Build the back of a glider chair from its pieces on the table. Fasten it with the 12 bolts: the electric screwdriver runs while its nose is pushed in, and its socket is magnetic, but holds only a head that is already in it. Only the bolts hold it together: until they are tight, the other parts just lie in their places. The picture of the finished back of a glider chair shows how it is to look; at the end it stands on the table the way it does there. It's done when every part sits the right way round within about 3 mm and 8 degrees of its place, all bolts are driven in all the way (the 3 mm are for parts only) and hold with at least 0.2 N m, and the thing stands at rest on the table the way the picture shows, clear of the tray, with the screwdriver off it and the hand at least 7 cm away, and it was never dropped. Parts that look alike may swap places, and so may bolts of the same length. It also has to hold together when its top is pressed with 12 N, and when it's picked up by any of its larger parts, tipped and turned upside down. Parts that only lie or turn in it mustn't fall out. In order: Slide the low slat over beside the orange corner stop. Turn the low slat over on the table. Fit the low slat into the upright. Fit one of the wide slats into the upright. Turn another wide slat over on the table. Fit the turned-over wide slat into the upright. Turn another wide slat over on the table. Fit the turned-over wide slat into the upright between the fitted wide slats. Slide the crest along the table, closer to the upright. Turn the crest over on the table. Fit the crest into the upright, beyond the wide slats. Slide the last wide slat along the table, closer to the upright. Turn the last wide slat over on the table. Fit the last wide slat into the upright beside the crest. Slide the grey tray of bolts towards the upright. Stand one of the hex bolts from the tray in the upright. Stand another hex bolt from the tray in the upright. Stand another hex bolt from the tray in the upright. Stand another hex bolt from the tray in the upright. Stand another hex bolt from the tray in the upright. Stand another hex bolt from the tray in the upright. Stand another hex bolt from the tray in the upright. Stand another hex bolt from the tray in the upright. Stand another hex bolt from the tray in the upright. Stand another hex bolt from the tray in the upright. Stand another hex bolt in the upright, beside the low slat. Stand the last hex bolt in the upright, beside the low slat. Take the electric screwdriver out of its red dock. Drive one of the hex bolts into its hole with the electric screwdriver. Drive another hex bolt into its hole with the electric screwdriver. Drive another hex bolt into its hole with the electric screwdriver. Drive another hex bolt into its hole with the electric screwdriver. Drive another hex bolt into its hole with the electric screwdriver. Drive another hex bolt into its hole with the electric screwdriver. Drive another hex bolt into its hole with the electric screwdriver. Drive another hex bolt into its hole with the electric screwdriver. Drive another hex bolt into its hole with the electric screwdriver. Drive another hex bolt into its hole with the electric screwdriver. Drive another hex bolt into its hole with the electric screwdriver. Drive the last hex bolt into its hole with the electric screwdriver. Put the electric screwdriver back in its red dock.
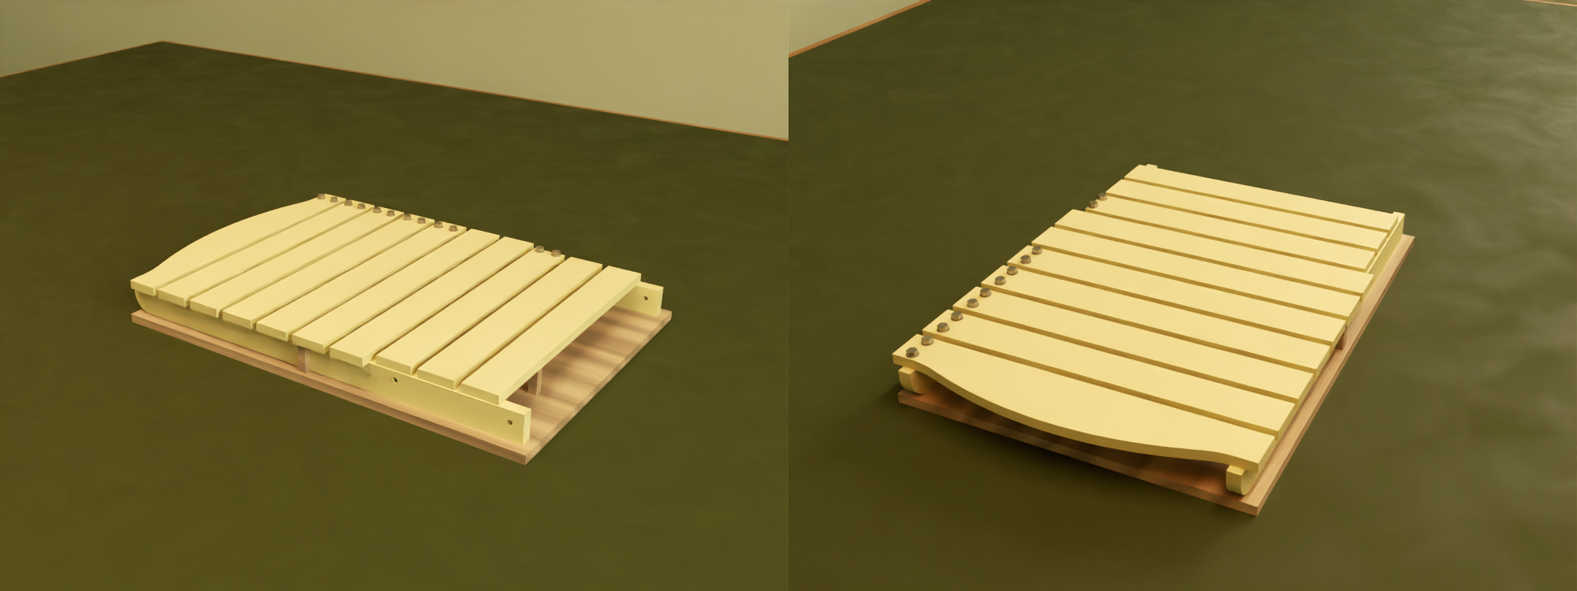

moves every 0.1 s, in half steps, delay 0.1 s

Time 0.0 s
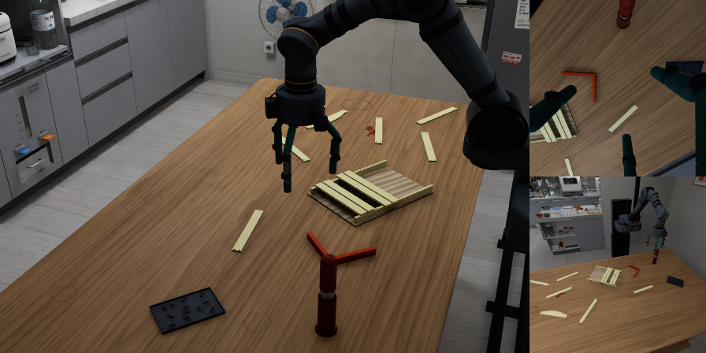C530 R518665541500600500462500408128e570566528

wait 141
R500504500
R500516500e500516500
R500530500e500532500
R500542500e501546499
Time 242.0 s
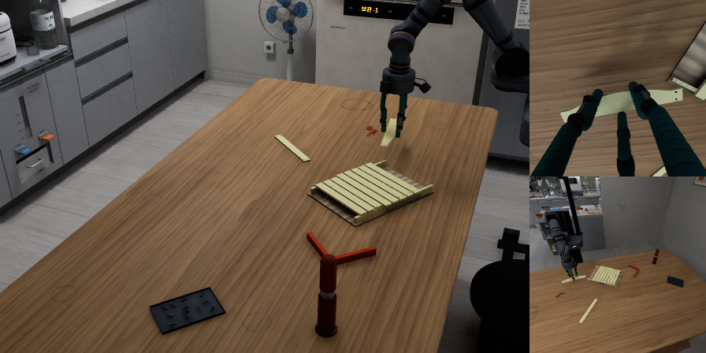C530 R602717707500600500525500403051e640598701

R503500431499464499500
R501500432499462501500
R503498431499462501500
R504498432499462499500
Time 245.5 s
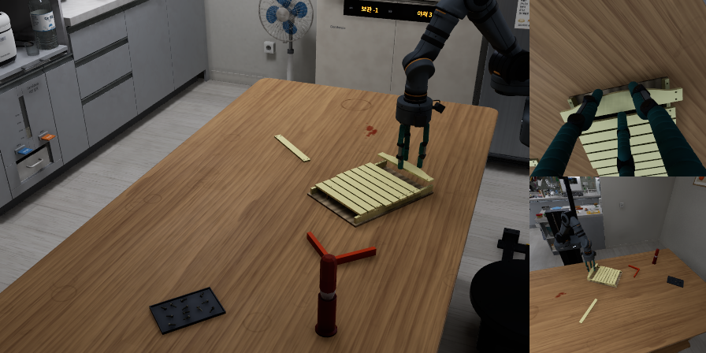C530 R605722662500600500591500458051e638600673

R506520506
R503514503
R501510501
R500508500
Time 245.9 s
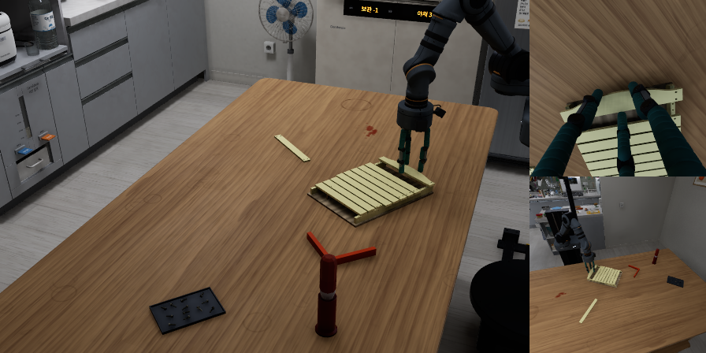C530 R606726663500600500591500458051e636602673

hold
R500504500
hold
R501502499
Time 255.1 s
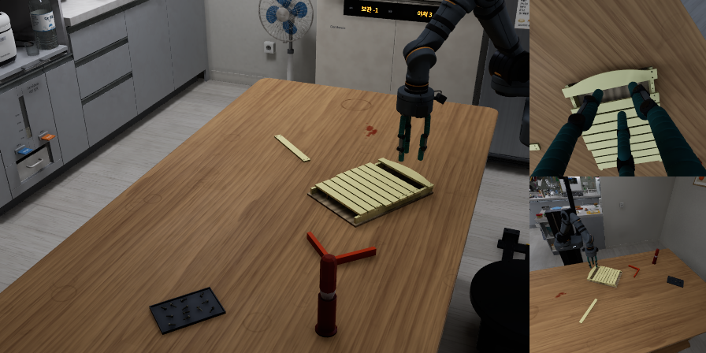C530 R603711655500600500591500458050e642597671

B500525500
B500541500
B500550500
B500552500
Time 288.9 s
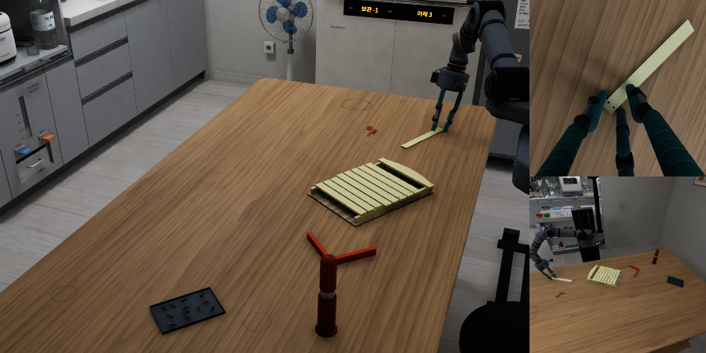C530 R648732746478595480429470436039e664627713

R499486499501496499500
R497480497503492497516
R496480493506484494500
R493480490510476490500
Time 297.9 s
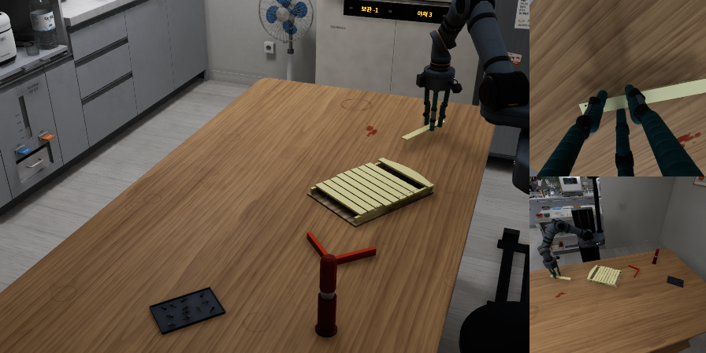C530 R640726738500600500468500405035e648613694

R487468466500518500500
R478464451501524499500
R476472443500530497500
R474482436499534499500
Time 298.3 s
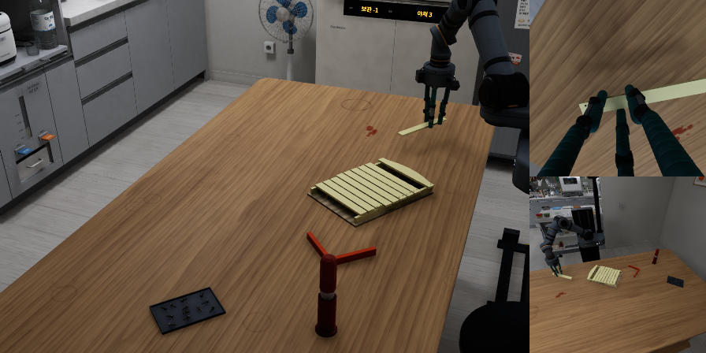C530 R638720731500600501456501410035e646607686

R474492436499536499500
R472496436499536499500
R472498433499536499500
R473498432500536497500e478492443
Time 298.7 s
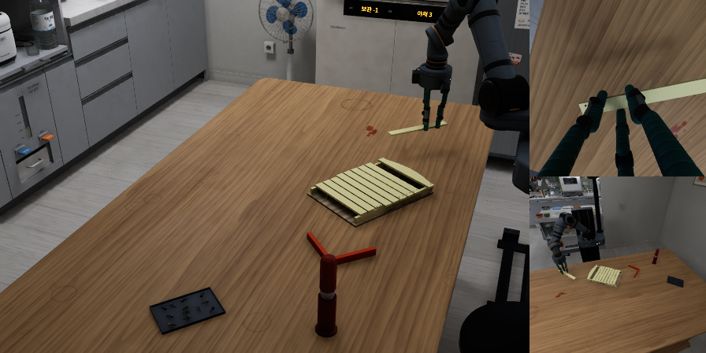C530 R632717717501600501434501425035e642603675

R472498433500536497500
R472498433500536497500
R473500434499536499500
R473500434499536499500
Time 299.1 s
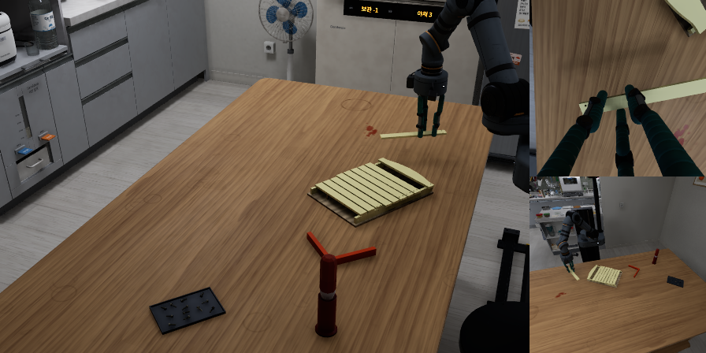C530 R626717702503600500416503446035e638601663

R473498434499536499500
R472498433499536499500
R472496436499536499500
R472496436499536499500
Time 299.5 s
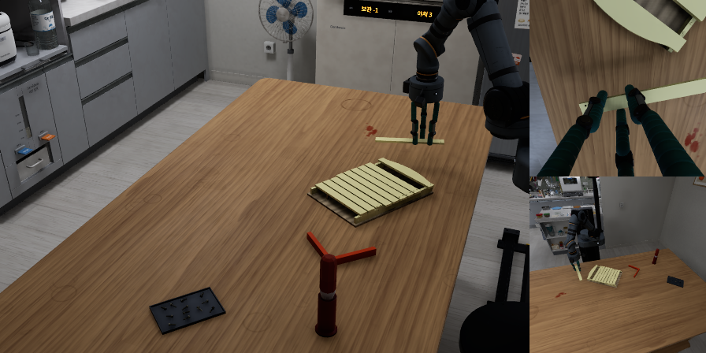C530 R620716688504600499405503470035e635599653

R472496433499536499500
R472496433499536499500
R474498433499536499500
R476500434499536499500
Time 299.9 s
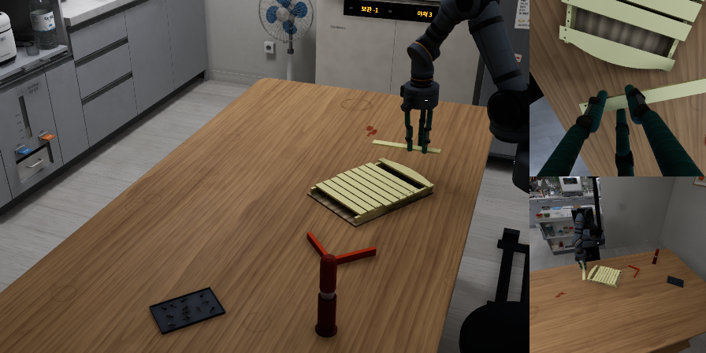C530 R614715674505600498400505497035e632597644

R473500434499536501500
R473500432497536500500
R474502436499534499500
R476506443499530499500
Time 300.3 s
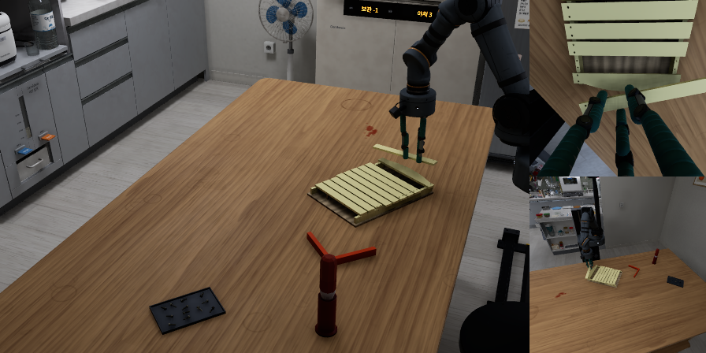C530 R608716659505600495403506524035e630597635

R481508457499522501500
R488506473499514501500
R495504489
R499502496500502500500
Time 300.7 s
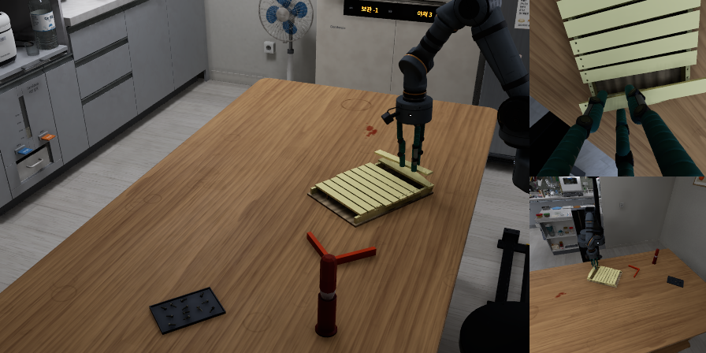C530 R604717650504600494409506541035e629597629

R500500500
hold
hold
hold
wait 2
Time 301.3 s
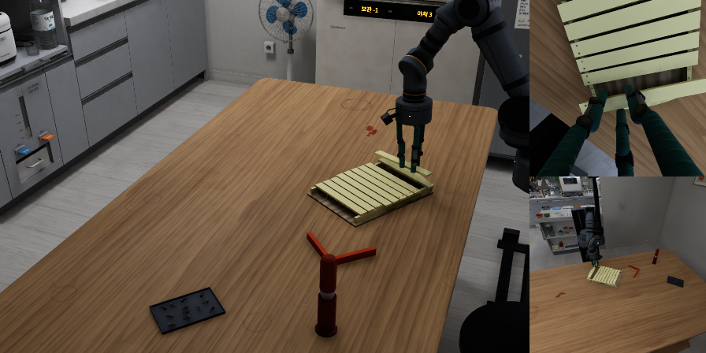C530 R604717649504600494409506542035e629597629

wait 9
R499502499
R497506497
R493512496
R492520494
R492522494
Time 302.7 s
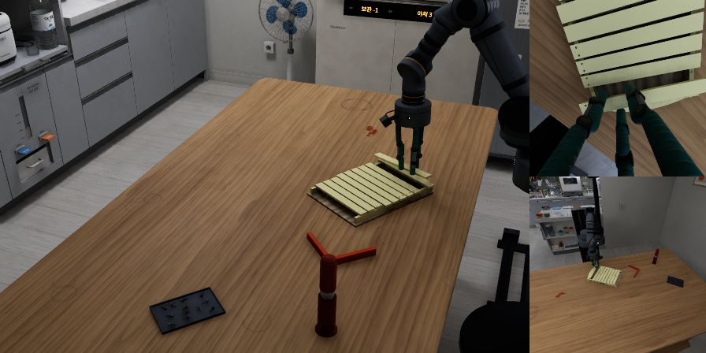C530 R603719649504600494409506542035e627598629

R493522496501502501500
R494518497
R499514499
R500510500
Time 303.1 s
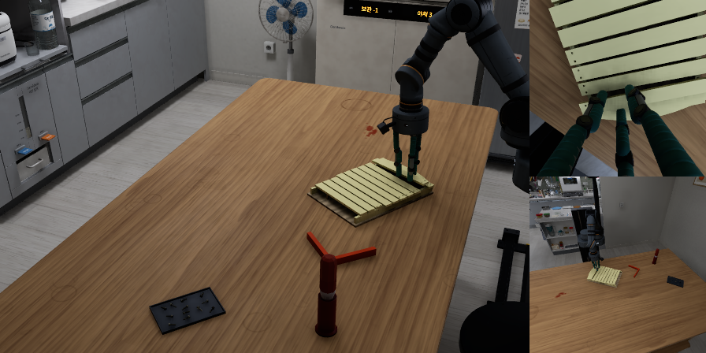C530 R602724648504600495410506542035e625601630

R500506500
R500504500
hold
hold
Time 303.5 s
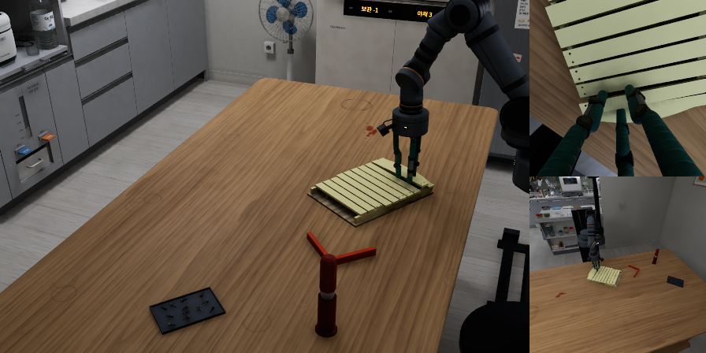C530 R602725648503600495410505542035e624602631

R501502499
hold
R503502500
R501502501
hold
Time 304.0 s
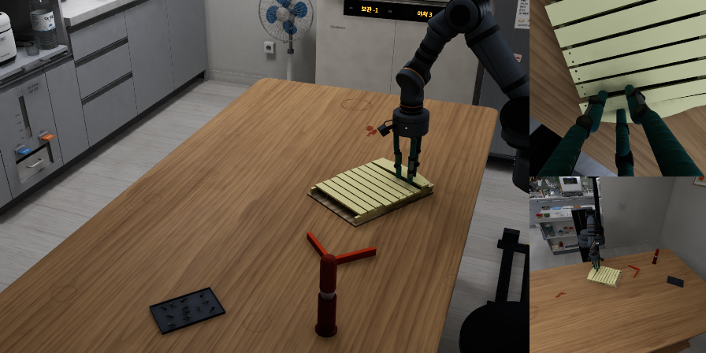C530 R602725648503600495409505542035e624602631

R499502501499500499500
R496502501
hold
R497500497
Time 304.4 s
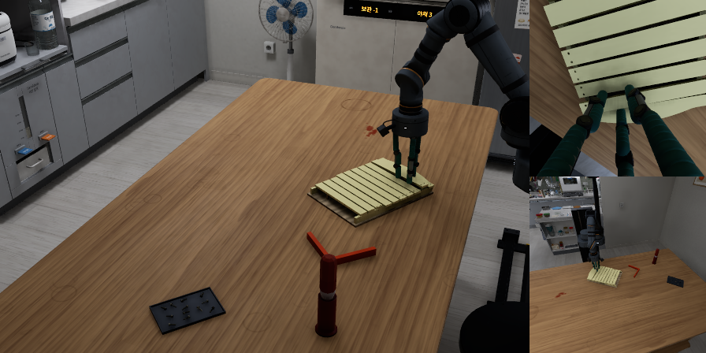C530 R601725648503600495410505542035e624602631

R499500496
R500502497
hold
R503500500500500500514
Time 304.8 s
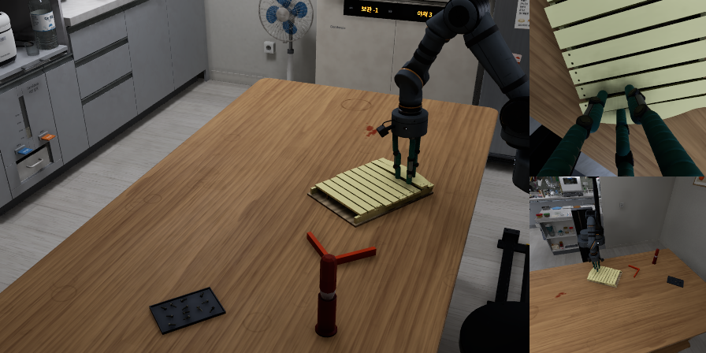C530 R601725648504600495410505542035e623602631

R501498501500500500507
hold
hold
hold
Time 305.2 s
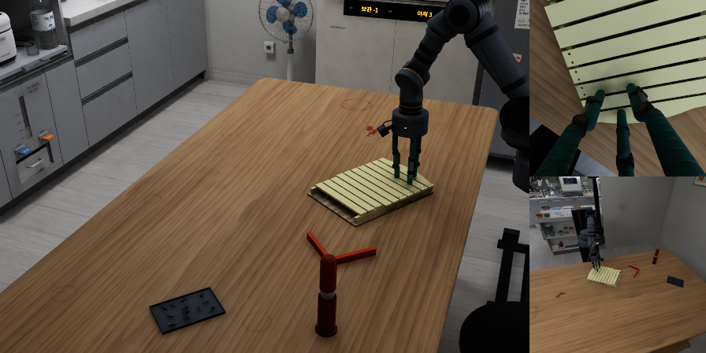C530 R601725648504600495410505542042e624602631

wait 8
R500498500
R500496500
R501488501
R503480503
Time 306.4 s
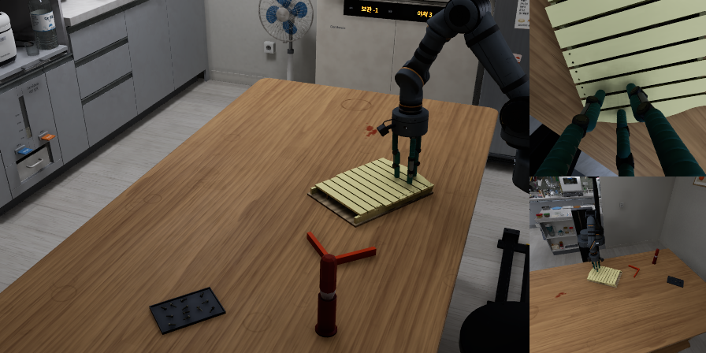C530 R601725648504600495410505542043e624602631

R503470509
R504462516503500503507
R505460526506500503500
R508462531506500503500
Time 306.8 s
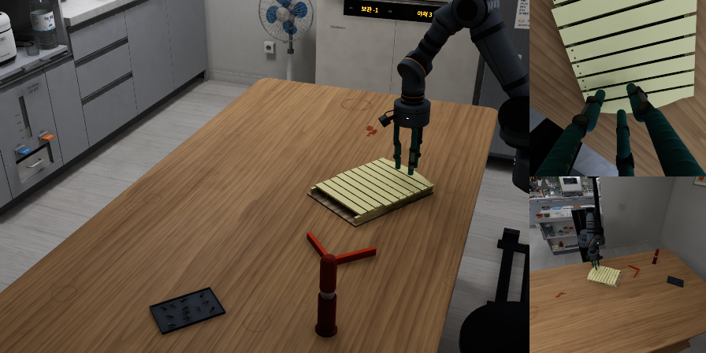C530 R602717650502600497409503542042e627598629

R507468527504500501500
R505478520504500501500
R503488511
hold
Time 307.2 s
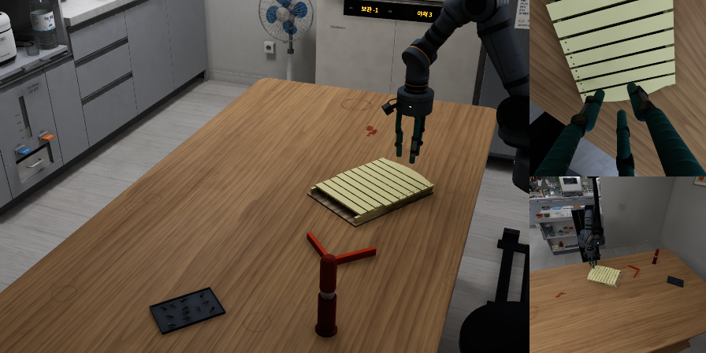C530 R603711656500600500409500542049e632594628

hold
hold
hold
hold
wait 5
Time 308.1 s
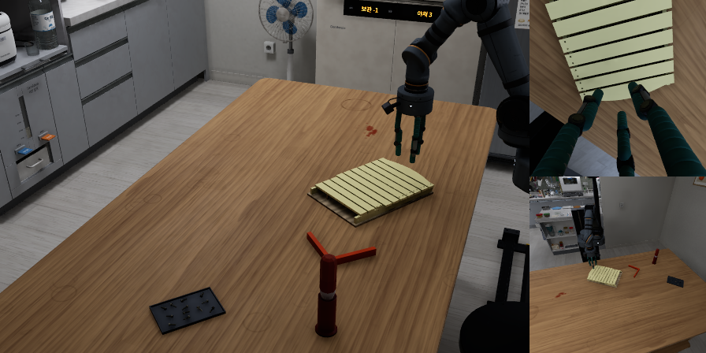C530 R603711656500600500409500542050e632594628

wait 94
R493500501499498501540
R479502504500494503540
R455504508501486504540
R430502511504478507540
R411502514504474510540
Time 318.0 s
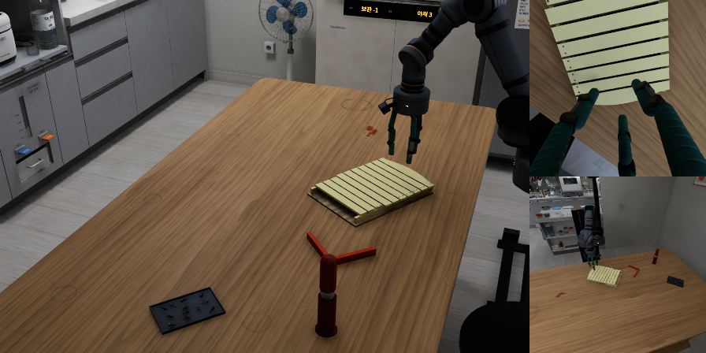C530 R599712657499600500407499537068e630595629

R401502515503470511540
R395502515501468513540e456532515
R391502516501468513533
R391502516503468514500
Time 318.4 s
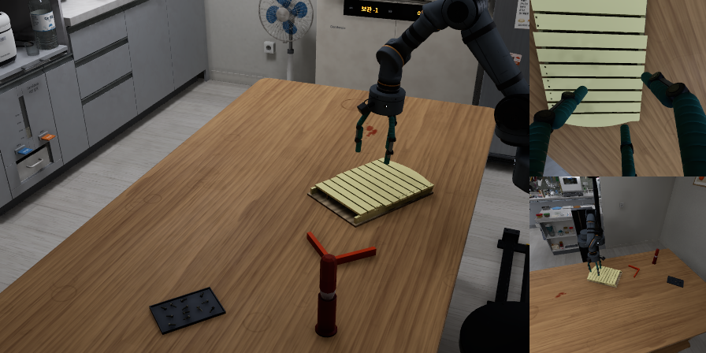C530 R578712660492600501402492517104e621601632

R394504519501466516500
R398504518500466514500
R398500518498468516500
R396498516497468514500
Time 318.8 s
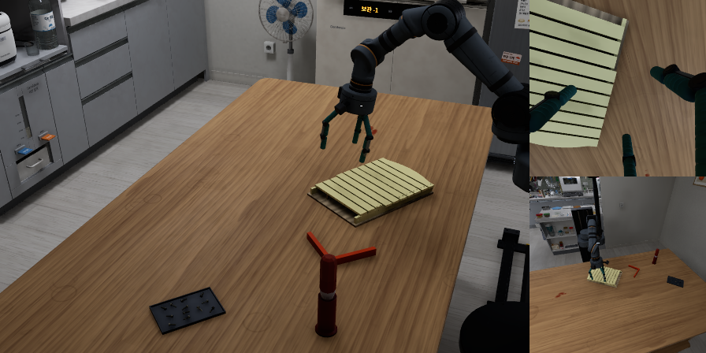C530 R555713663484599499402484492128e610609638

R396498516497468514500
R399498516497468514500
R404498515497470514500
R421500513496476513500
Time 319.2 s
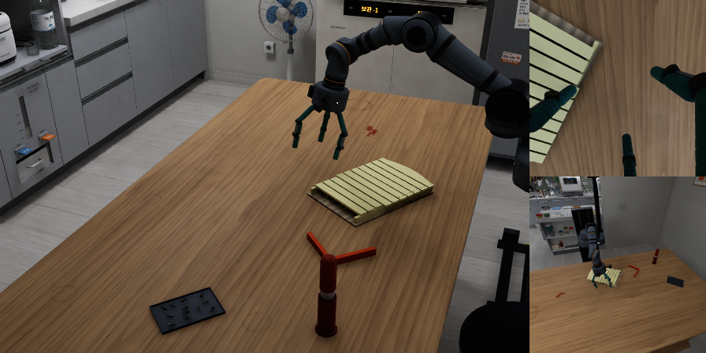C530 R533712666477597492408476469128e599620647

R445502509496484510500
R469500508498490507500
R487498504499496504500
R496500501
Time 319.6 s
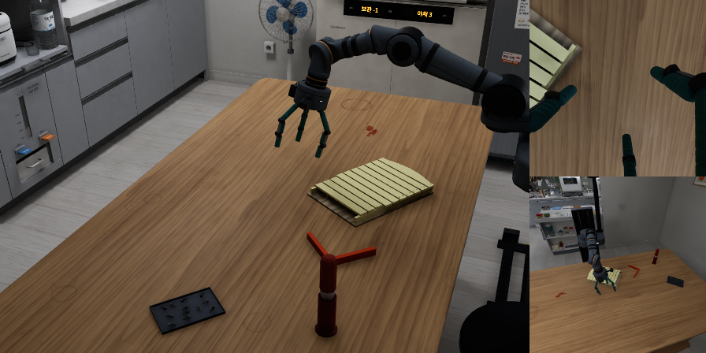C530 R521713668474596487415470457128e593631654

hold
hold
hold
hold
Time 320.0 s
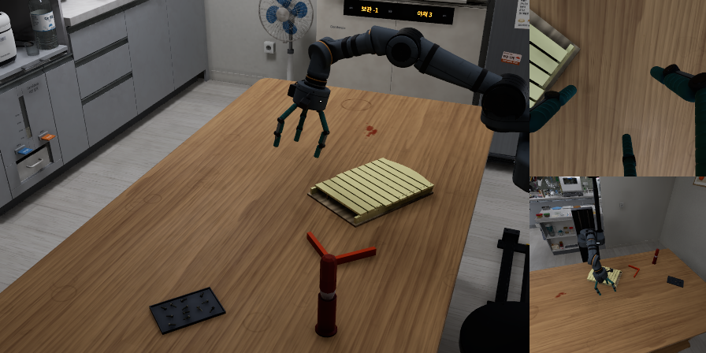C530 R521713668473595486415469457128e593631654

B500503500
B500509500
B500517500
B500524500
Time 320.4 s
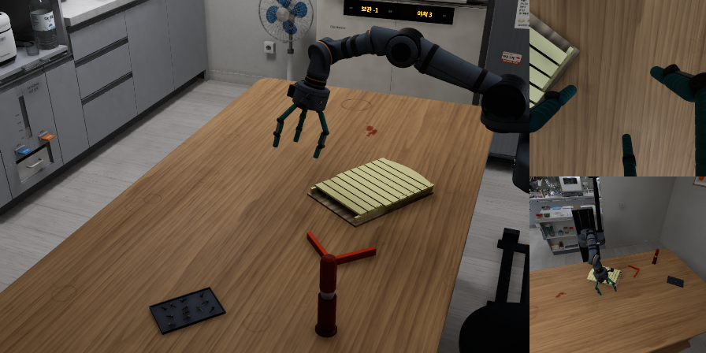C530 R520713667473595486415469457128e592631653

B500530500
B500536500
B500542501
B500548501
